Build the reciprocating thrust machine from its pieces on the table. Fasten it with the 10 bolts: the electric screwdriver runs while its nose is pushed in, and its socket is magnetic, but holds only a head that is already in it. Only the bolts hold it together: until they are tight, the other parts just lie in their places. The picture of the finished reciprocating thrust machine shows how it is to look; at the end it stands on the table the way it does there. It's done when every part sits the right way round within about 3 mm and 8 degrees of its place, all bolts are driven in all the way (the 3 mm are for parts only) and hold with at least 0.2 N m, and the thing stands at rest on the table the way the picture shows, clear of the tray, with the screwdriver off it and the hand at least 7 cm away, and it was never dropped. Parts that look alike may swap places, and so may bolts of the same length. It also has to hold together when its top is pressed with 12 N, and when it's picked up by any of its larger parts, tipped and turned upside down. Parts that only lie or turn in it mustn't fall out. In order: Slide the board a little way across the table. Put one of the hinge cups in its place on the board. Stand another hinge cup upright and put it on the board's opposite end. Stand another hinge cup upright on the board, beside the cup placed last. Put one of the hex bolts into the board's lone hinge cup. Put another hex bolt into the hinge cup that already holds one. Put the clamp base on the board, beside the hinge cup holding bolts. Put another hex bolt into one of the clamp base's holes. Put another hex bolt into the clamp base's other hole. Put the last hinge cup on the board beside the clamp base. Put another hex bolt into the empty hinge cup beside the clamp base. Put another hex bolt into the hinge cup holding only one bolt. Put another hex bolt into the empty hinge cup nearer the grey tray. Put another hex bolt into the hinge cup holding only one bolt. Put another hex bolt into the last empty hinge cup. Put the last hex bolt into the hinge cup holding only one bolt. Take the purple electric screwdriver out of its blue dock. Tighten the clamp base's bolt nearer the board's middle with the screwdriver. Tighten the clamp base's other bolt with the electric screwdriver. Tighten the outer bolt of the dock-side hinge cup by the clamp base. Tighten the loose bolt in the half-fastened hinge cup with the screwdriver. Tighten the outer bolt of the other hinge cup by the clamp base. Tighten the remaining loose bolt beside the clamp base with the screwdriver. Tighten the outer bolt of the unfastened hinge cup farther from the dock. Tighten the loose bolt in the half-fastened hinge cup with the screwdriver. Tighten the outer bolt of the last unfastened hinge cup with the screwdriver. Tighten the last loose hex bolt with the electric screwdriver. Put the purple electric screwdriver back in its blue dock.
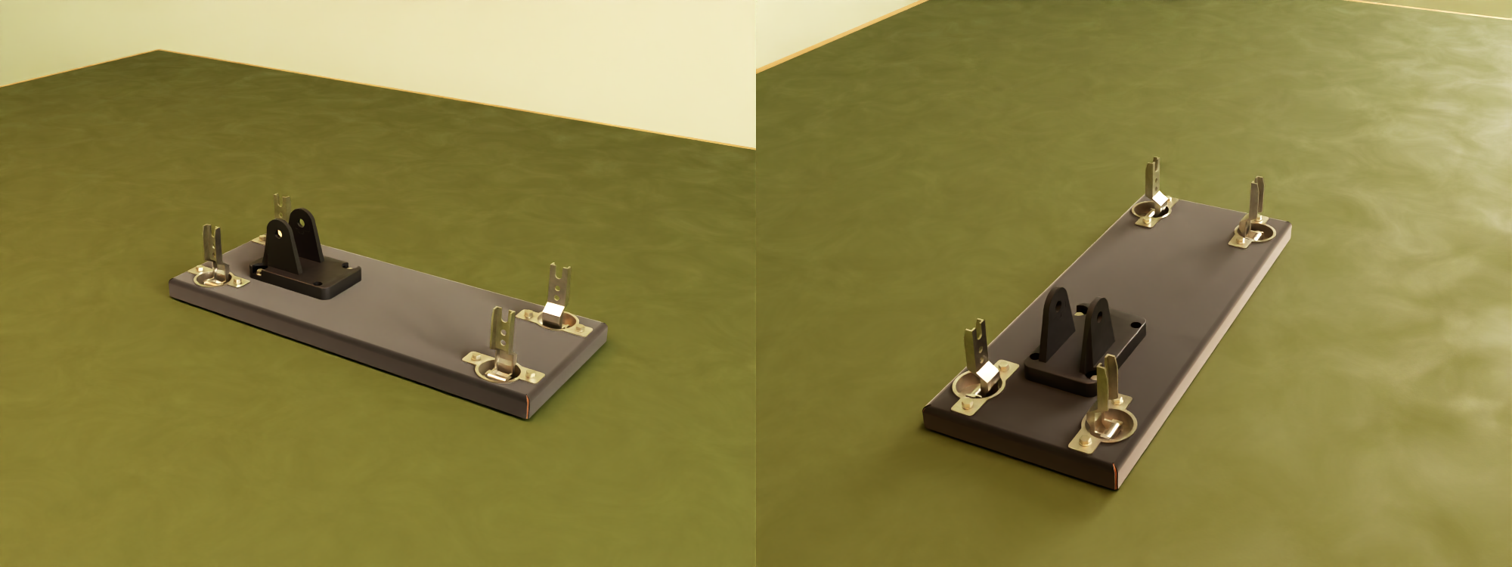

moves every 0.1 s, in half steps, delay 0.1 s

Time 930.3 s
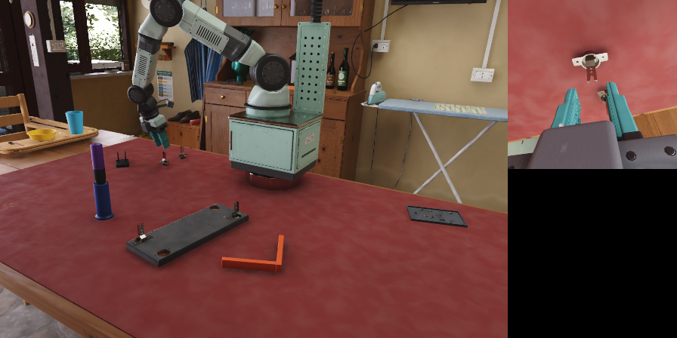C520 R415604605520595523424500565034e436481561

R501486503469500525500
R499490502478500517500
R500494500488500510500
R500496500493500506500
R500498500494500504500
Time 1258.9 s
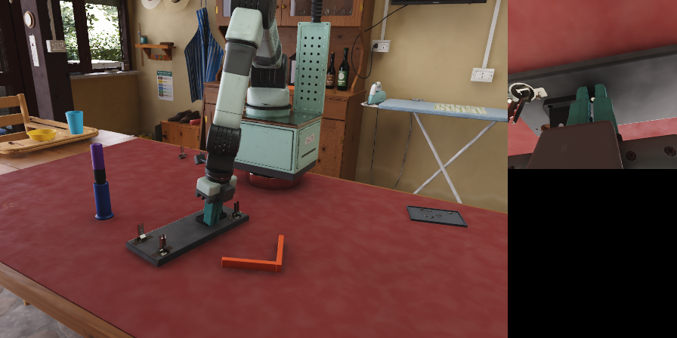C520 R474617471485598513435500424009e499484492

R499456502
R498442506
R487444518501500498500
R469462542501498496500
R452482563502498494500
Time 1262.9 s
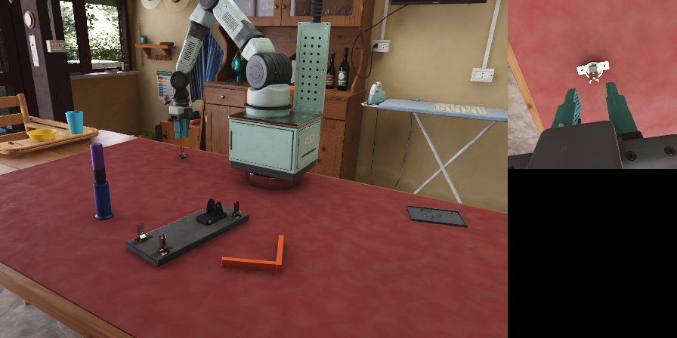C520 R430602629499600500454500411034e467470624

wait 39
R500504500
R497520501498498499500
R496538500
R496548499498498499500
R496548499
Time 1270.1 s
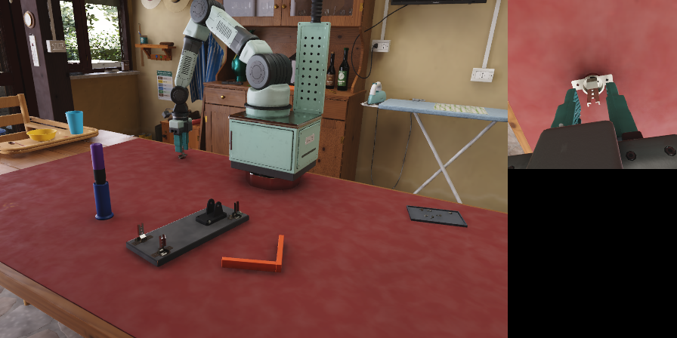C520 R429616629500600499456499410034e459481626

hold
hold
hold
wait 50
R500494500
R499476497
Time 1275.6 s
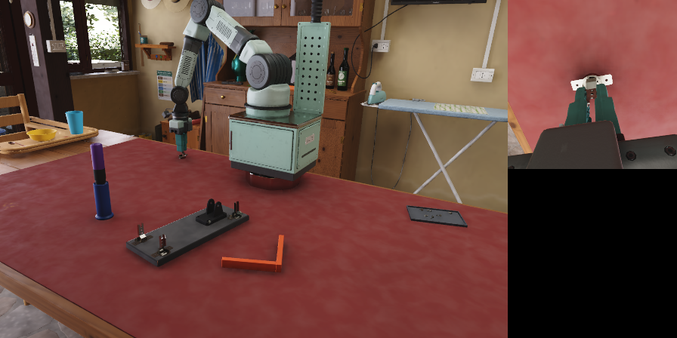C520 R429616629500600499456499410012e459481626

R496458488
R489446468
R483450442496502500500
R476470418494504500500
R475488403494504500500
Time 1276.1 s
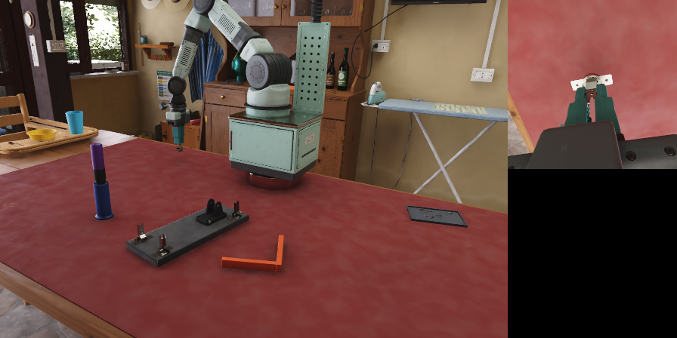C520 R427605622499600498456498410012e462473622

R476494395494502500500
R481494392494502500500
R487494394494504498500
R494494397494504498500
R499492395494504498500
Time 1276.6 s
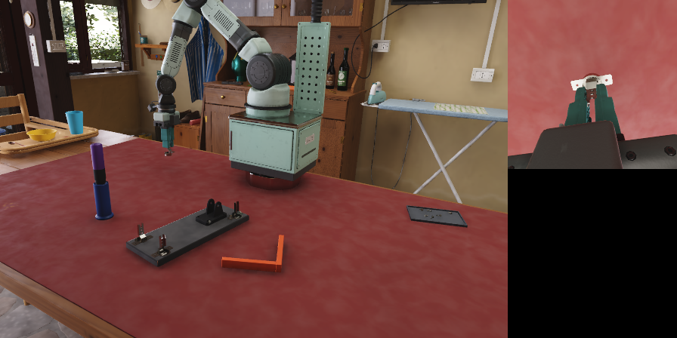C520 R421603595500600493453494412012e454470608

R506492393495504496500
R513494394495506496500
R514494396495504496500
R519494394495504496500
R525494396495504496500
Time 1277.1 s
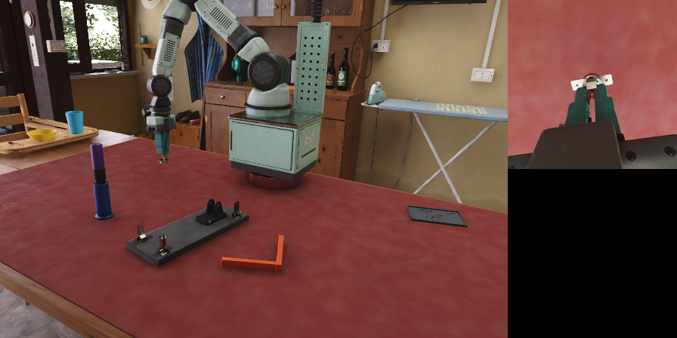C520 R423601567503599489449492414012e448468591

R531494401495504496500
R536492405495506496500
R543492405498506495500
R550492408498504493500
R556494410498504493500
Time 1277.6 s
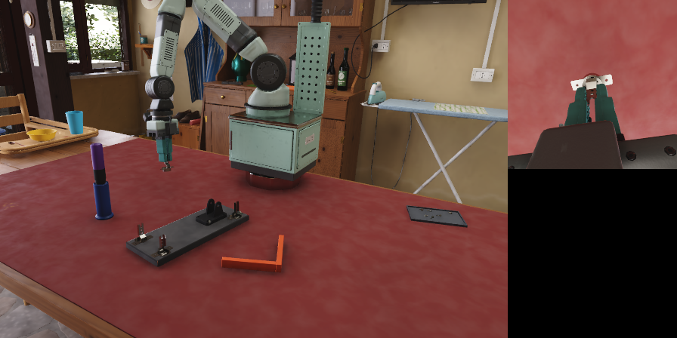C520 R432599540506599486445492417012e447466573

R559494413498506495500
R564494415500506494500
R567492419500506494500
R573492421500506494500
R577492427500504494500
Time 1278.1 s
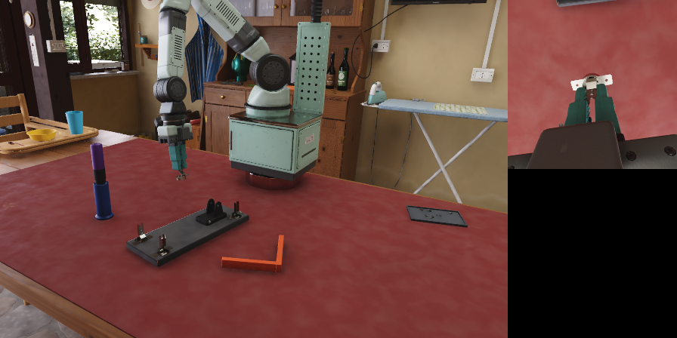C520 R448597517511598485440495420012e452464554

R583494433502504494500
R579496445502506494500
R577502450502506494500
R564516462501504496500
R541536477501502498500
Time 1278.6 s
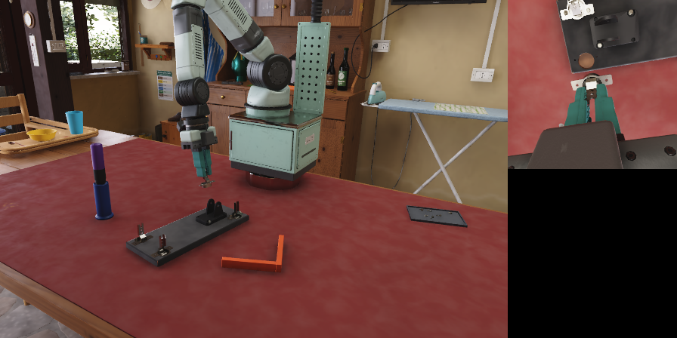C520 R471597500515598487436500423012e462463533

R519546490
R506540496
R503530499
R500518500
R499512502
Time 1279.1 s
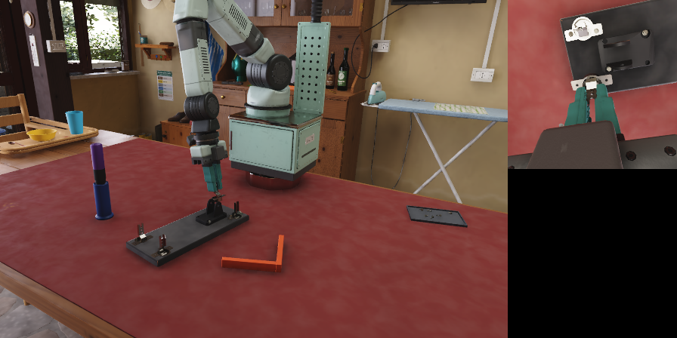C520 R475606497516598487435500424012e460470525

R500506500
R500504500
hold
hold
hold
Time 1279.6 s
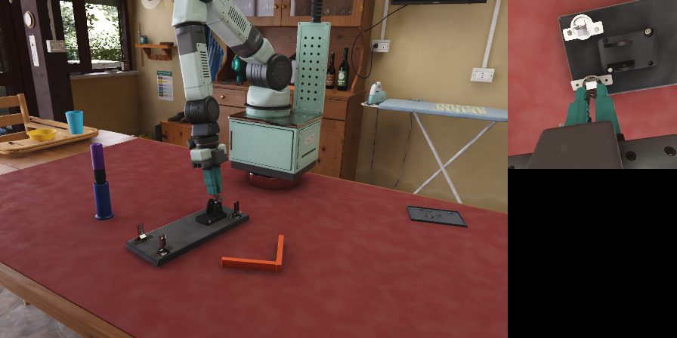C520 R475608498516598487435500424012e460471524

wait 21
R499502502
R496504505
R495506507
R495508507
R496508505
R497506503
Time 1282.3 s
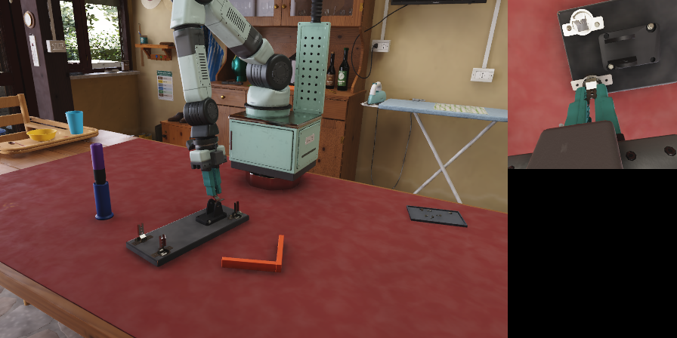C520 R474610499516598487435500424012e458473524

R497506501
R497508501
R498508499
R500506500
R500504500
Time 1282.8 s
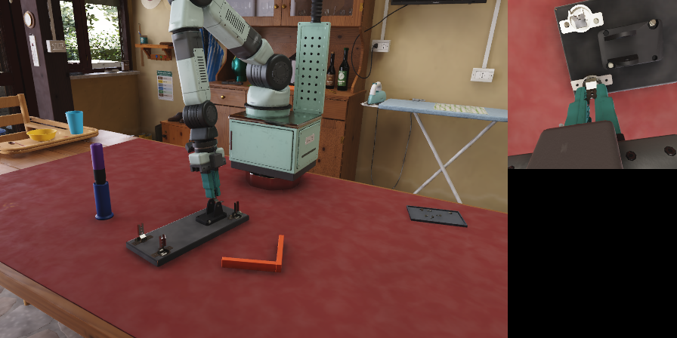C520 R473611499516598487435500424012e457474524

R499502502
R497502501502500501500
R497500501503500503500
R500500500505500508500
R502500501510500512500
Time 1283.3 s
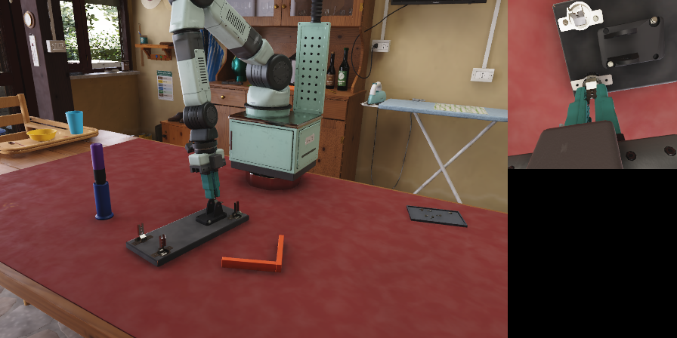C520 R473612499514598488435500424012e458474522

R502502501512500513500
R503502499512500513500
R503504499512500513500
R503504497511500511500
R503504497506500507500
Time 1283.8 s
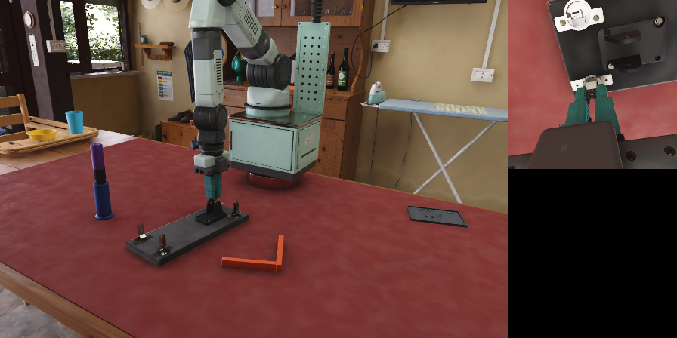C520 R474612499502600499435500424012e474473510

R503504499
R503504499
R503506499
R503506499
R501506498
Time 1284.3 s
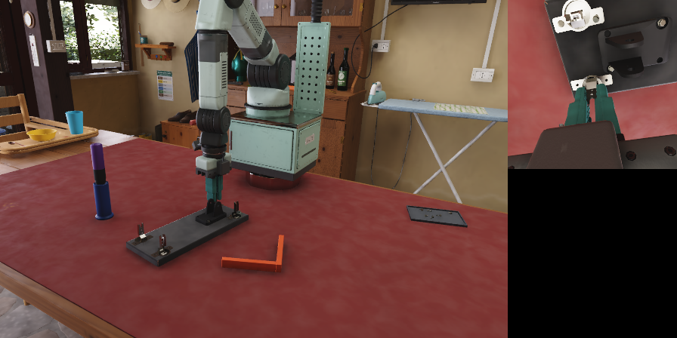C520 R474614499500600500435500424012e479474506

hold
hold
hold
hold
hold
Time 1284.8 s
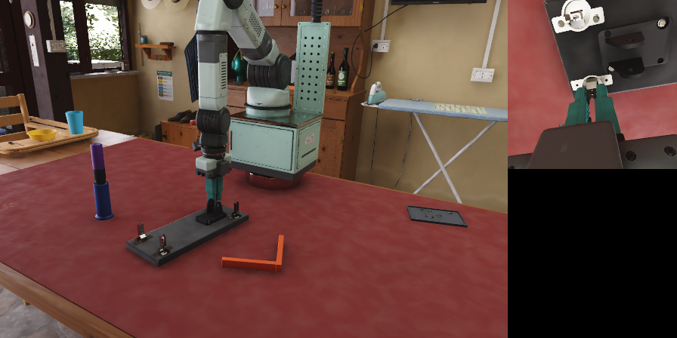C520 R474614499500600500435500424012e479474506

hold
hold
hold
hold
R501504498500500500514
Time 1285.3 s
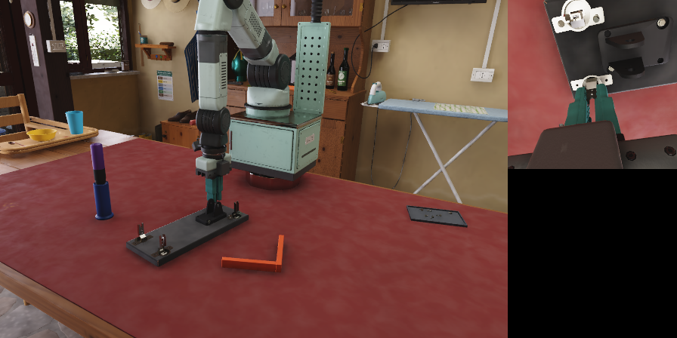C520 R474614499500600500435500424012e479474506

R501504498500500500510
hold
hold
R500500500
hold
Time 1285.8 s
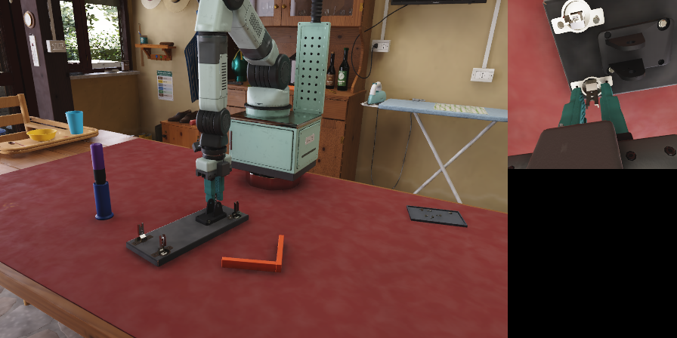C520 R474614499500600500435500424022e479474506

hold
hold
hold
hold
hold
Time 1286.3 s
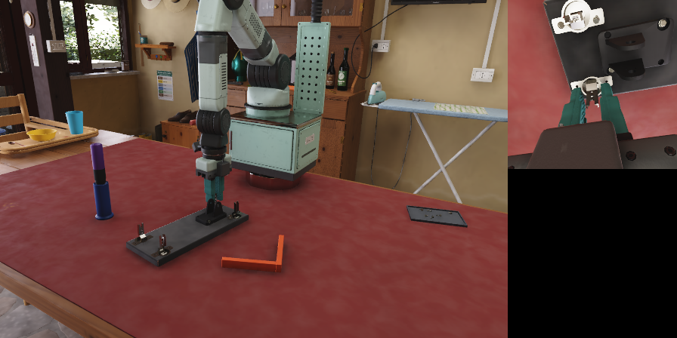C520 R474614499500600500435500424022e479474506

hold
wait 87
R500498500
R499484502
R499466502
R510456497499496497500
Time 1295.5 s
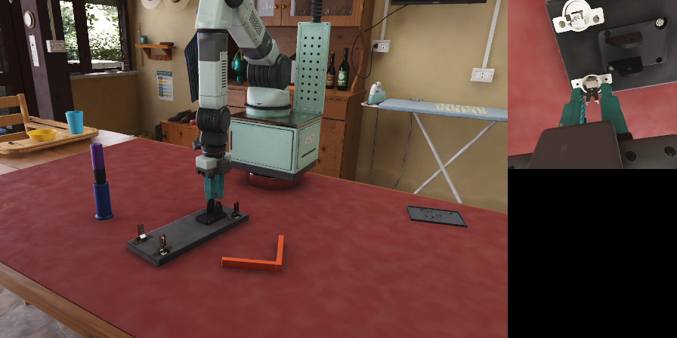C520 R474612499500600500435500424022e479473507

R525452490499492497500
R552462481498486493500
R580476471498478489492
R596486466497474486500
R602488464498472484500
